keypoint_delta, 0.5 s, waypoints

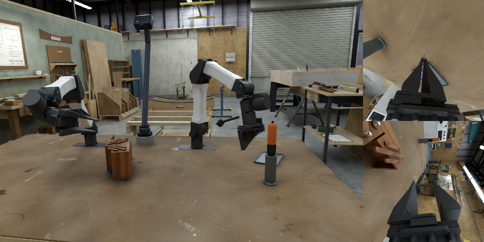R -327 200 903, 95 26 -19, 28 -96 8, 40. L 246 342 1022, 11 97 -22, -9 22 97, 5. Camera 419, -1 21 98, 100 3 0

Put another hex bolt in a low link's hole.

R500500500500499500500499500 L390489522499475420474470439
